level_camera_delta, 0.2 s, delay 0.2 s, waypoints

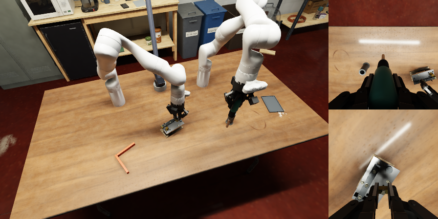R 34 806 628, 0 100 0, 89 0 -45, 16. L 290 590 523, 0 100 -1, -96 0 -26, 35. Camera 923, -4 76 65, 100 5 0

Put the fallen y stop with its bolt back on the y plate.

R509500529500543500484 L500498499502500501490
